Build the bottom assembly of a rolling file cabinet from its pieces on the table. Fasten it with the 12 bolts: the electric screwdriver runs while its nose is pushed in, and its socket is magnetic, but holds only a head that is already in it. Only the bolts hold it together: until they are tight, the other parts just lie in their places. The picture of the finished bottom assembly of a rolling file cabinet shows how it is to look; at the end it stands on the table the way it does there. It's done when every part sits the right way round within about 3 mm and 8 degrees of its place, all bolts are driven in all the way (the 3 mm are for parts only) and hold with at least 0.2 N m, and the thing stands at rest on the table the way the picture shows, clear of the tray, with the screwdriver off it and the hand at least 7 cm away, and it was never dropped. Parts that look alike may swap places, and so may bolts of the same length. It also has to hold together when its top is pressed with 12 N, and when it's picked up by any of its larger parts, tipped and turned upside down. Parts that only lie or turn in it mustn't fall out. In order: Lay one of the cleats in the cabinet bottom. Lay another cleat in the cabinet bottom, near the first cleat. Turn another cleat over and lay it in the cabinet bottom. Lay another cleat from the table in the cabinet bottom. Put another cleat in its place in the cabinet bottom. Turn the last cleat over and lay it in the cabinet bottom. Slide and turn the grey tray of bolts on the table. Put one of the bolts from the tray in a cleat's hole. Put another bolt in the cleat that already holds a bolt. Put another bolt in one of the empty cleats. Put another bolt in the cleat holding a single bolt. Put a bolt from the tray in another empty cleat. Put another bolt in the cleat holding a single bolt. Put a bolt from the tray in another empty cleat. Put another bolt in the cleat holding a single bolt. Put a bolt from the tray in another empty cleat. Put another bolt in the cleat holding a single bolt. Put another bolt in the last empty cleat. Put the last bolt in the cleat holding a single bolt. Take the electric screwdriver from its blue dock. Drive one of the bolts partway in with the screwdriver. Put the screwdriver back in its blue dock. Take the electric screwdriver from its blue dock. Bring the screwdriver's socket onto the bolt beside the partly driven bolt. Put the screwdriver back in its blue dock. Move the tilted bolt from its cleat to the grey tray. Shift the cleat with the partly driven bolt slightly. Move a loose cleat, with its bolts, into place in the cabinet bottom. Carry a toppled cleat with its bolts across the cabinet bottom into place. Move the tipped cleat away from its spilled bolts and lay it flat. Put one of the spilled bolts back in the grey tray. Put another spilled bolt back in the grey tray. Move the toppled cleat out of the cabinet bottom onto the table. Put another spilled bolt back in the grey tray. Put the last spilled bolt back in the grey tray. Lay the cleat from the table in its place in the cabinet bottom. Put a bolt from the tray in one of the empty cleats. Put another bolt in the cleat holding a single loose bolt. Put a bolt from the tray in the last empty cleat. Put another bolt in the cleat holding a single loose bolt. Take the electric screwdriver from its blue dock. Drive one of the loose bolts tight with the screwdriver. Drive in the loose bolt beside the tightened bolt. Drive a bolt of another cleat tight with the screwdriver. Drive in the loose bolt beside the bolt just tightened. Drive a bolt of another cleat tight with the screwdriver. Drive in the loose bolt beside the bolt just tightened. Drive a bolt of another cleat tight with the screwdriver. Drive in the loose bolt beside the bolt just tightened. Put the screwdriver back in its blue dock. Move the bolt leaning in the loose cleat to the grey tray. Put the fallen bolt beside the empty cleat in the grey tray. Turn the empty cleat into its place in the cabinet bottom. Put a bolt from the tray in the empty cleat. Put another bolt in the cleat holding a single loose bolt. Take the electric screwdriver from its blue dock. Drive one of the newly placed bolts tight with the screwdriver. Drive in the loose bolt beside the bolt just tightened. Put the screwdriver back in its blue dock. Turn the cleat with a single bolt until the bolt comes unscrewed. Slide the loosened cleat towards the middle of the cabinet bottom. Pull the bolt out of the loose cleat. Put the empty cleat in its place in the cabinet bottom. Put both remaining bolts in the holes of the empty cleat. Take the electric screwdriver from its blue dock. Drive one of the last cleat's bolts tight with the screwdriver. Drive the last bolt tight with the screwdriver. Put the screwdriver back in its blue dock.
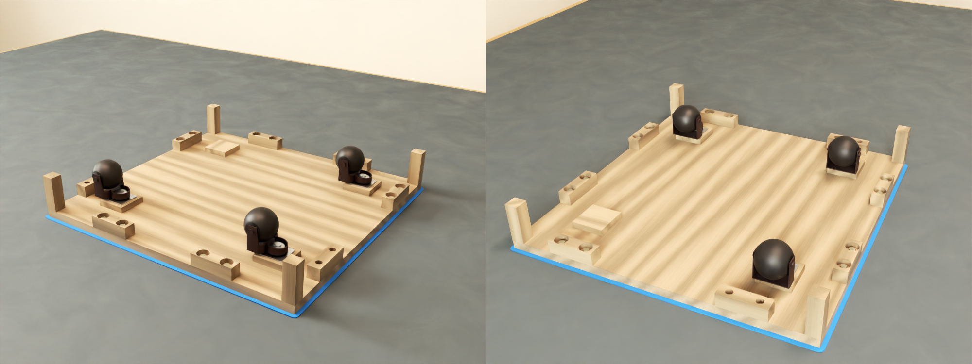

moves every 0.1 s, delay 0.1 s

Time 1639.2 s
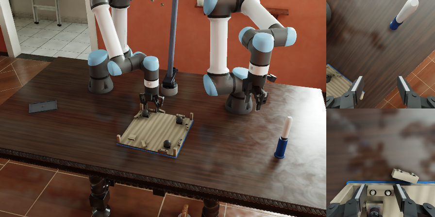C534 R486762634500600500595500467055 L595697547500600501542501409062

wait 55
R500499500
R500497500
R500494499
R501489500498501500500
R502483501496503501500
R506479501494505502500
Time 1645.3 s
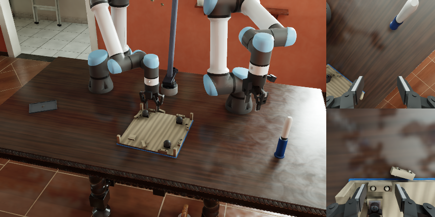C534 R487757634500600497594499465055 L595697547500600501542501409062

R510479502492506504507
R515482504489508505500
R519487505487509506500
R521498506486510507500
R521509506486510508500
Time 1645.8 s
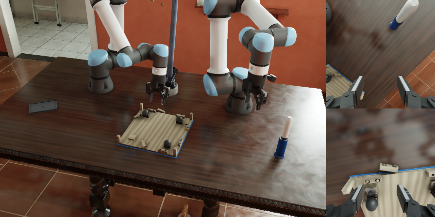C534 R495750636488597477587499451062 L595697547500600501542501409062

R516515506488509507500
R511515504490507506500
R506513502493504504500
R502510500496503503500
hold
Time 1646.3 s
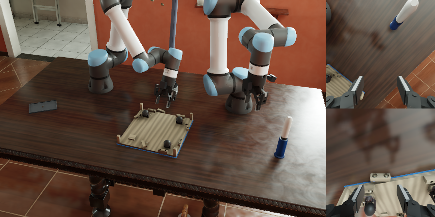C534 R501757638474590464581500441062 L595697547500600501542501409062

R500501500
hold
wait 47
R500501500
R500503500
R500506500
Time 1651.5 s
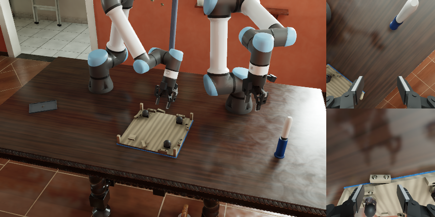C534 R501758638474590465581500441062 L595697547500600501542501409062

R500510500
R500511500
R499510500
R499508500
R500506500
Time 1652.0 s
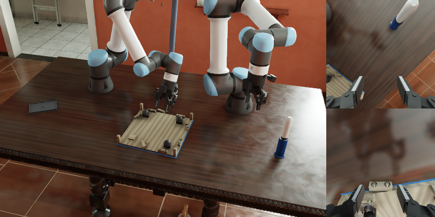C534 R500763638474590465581500441062 L595697547500600501542501409062

R501503500
hold
hold
R500500500500500500472
hold
hold
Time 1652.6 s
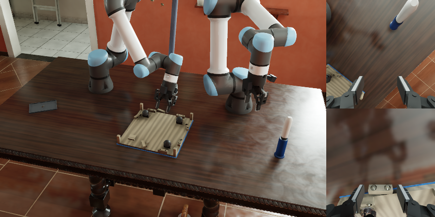C534 R501763638474590464581500441045 L595697547500600501542501409062

hold
hold
hold
hold
hold
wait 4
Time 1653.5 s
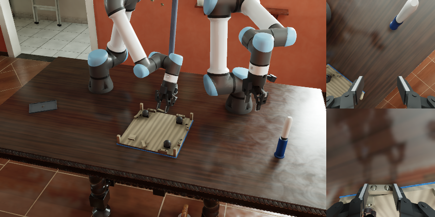C534 R501764638474590464581500441045 L595697547500600501542501409062

hold
hold
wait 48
R500499500
R500497500
R500492500
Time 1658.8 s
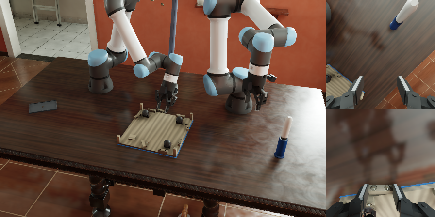C534 R501763638474590464581500441045 L595697547500600501542501409062

R500485499501499499500
R500478499503499498500
R499472497506499496500
R498469493508499494500
R496471488511498493500
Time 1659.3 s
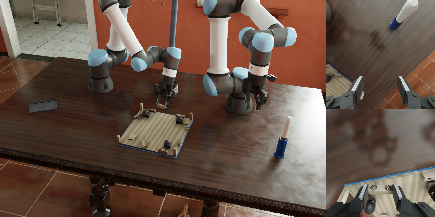C534 R500751636481594470582499443045 L595697547500600501542501409062

R492477482514497492500
R487484475515497491500
R483490469516497490500
R481496464516497490500
R480499461516497491500
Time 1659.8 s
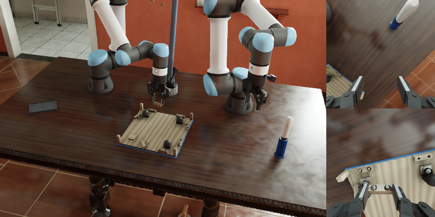C534 R493743622499600497585499448045 L595697547500600501542500409062

R479501460516497491500
R479500460515497491500
R479499460515497491500
R479498460516497492500
R478498460516497492500
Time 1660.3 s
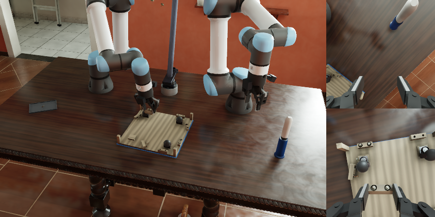C534 R481742601514596526588499453045 L595697547500600501542500409062

R478499460516496492500
R479500461516496493500
R480501460517497493500
R480501460517497493500
R480502461518496493500
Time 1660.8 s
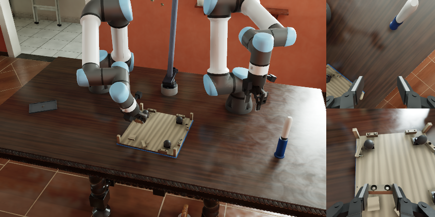C534 R470742579525581553591500458045 L595697547501600501542500409062

R482504462518496493500
R485509467518497493500
R487517474518497494500
R490524482517496494500
R494527490515497495500
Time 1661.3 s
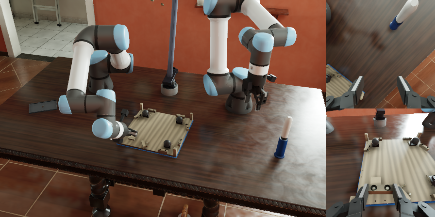C534 R461748563530557577593500464045 L595697547501600501542500409062

R498525496512497496500
R500519499508498497500
R500513499505499499500
hold
hold
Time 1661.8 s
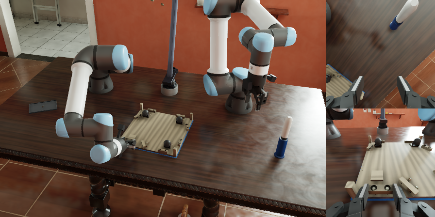C534 R460757561530544585594500466045 L595697547500600501542501409062

R501500500
hold
hold
hold
hold
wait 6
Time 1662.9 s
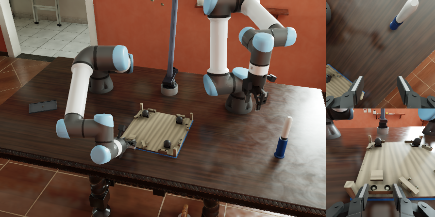C534 R461757561530545584594500466045 L595697547500600501542501409062

hold
hold
hold
hold
hold
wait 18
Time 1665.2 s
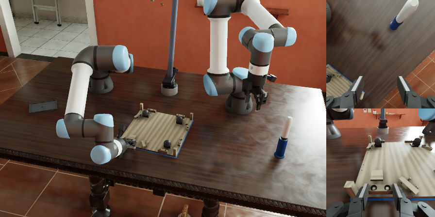C534 R461757561530545584594500466045 L595697547500600501542501409062

hold
hold
hold
hold
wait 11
R500502500
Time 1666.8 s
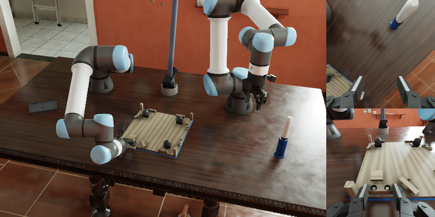C534 R461757561530545584594500466045 L595697547500600501542501409062

R501505500
R501506500500499499500
R501506501
R500505501500500500500
R500505500
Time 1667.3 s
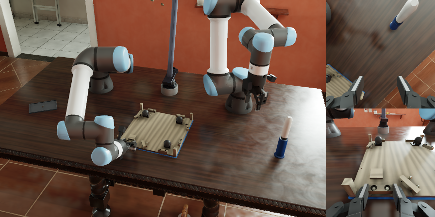C534 R461759562530544585594500467045 L595697547500600501542501409062

R500505500
R500505500
R500500500
hold
hold
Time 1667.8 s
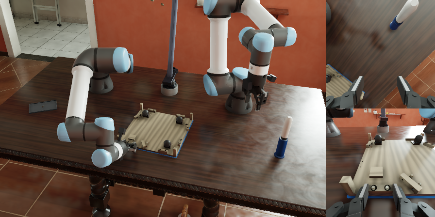C534 R461761562530544585594500467045 L595697547500600501542501409062

hold
hold
hold
hold
hold
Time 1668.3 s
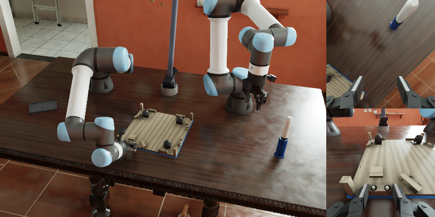C534 R461761562530544585594500467045 L595697547500600501542501409062

hold
hold
hold
hold
hold
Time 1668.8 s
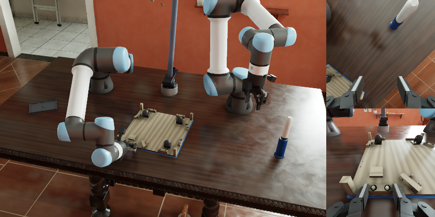C534 R461761562530544585594500467045 L595697547500600501542501409062

hold
hold
hold
hold
hold
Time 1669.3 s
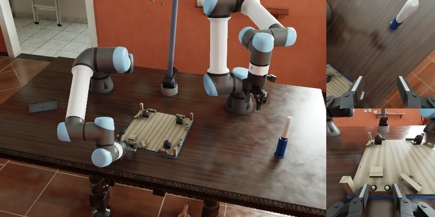C534 R461761562530544585594500467045 L595697547500600501542501409062

hold
hold
hold
hold
hold
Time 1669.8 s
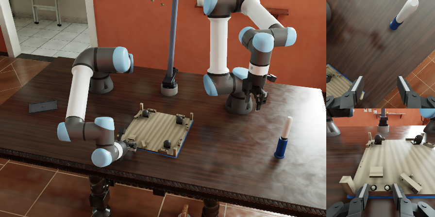C534 R461761562530544585594500467045 L595697547500600501542501409062

hold
hold
hold
hold
hold
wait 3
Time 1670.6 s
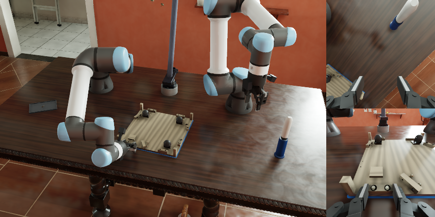C534 R461761562530544585594500467045 L595697547500600501542501409062

hold
hold
hold
hold
hold
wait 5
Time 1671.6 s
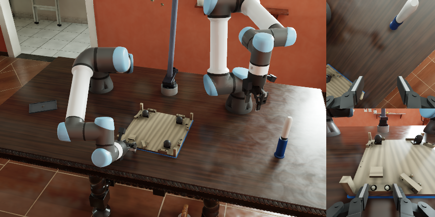C534 R461761562530544585594500467045 L595697547500600501542501409062

hold
hold
hold
hold
hold
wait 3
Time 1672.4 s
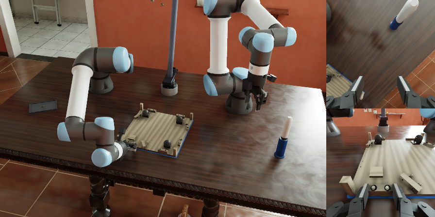C534 R461761562530544585594500467045 L595697547500600501542501409062

hold
hold
hold
R500500500500500500514
R500500500500500500510
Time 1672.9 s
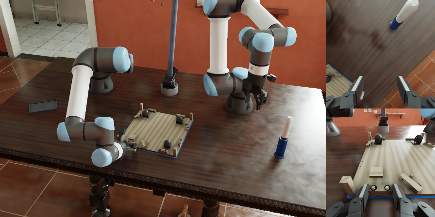C534 R461761562530544585594500467053 L595697547500600501542501409062

hold
hold
hold
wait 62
R500498500
R500495500
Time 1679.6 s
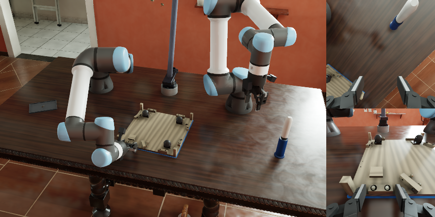C534 R461761562530544585594500467055 L595697547500600501542501409062

R501490500499501500500
R501486501498502501500
R501480501495503502500
R502475500492505503500
R503472499489507505500
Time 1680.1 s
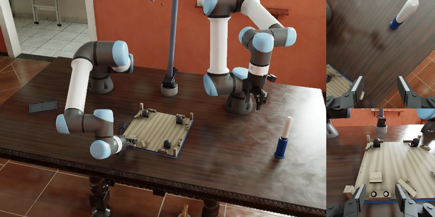C534 R461753562532549581593500463055 L595697547500600501542501409062

R503472499486508506500
R503472499485509507500
R502471500485510508500
R502471500485510508500
R502471499485510508500
